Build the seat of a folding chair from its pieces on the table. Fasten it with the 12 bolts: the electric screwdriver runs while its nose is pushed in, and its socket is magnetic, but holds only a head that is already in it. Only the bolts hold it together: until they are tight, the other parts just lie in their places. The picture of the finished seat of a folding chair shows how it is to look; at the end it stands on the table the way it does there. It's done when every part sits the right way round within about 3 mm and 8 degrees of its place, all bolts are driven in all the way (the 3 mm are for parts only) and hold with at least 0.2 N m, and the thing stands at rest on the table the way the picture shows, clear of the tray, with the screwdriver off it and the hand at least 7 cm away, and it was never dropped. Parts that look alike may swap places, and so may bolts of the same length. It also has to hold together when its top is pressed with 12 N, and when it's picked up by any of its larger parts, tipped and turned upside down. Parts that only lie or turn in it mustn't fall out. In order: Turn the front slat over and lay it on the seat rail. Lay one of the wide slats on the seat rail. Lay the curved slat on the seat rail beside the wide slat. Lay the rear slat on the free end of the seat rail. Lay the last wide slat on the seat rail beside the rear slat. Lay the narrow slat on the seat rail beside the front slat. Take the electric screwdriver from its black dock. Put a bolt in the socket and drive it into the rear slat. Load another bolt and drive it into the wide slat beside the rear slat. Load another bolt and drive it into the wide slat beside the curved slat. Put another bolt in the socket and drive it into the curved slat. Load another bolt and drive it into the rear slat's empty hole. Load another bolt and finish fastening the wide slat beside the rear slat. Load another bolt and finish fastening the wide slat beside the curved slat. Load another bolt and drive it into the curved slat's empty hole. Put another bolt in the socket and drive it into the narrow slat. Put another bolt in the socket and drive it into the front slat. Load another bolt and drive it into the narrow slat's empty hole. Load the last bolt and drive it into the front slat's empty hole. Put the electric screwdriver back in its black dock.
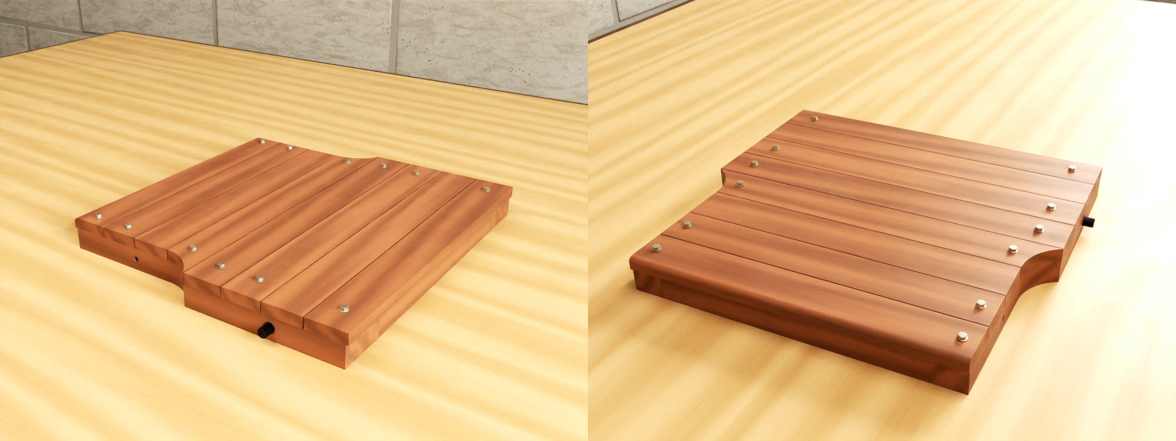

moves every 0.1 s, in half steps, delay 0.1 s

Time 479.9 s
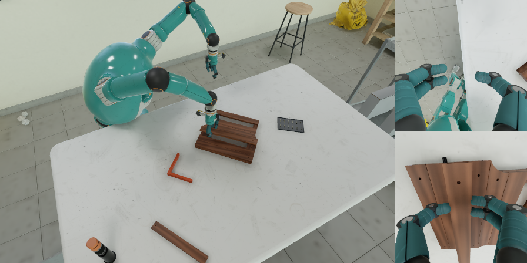C550 R518753462509600497536500593030t500475629i512522630m488522630e461647439 L521738568500600500530500405046t500532629i512469631m488469631e486658631

R500518500502500509500e510532484
R502526498502500511500
R501526496502500509500
R502518500503500507500
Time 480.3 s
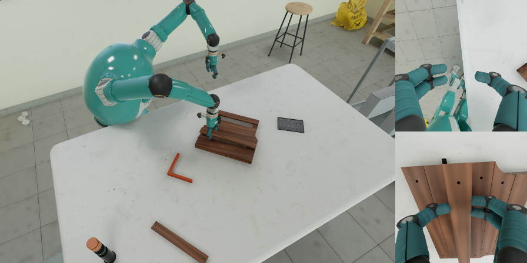C550 R517758462502600498536501593030t500475629i512522630m488522630e464654437 L521738568501600500530500405046t500532629i512469631m488469631e485659631

R502512500501500506500
hold
R500502500
hold
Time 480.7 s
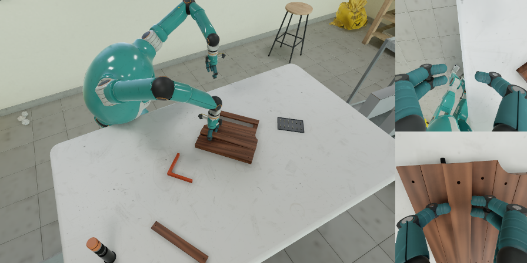C550 R518760462499600499536502593030t500475629i512522630m488522630e465656437 L521738568501600500530500405046t500532629i512469631m488469631e485659631

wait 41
R500502500
R500502500502500502500t500511495i500491497m500491496
Rt500503499i500498499m500498499
R500500498500500500500t500499500i500501500m500501500
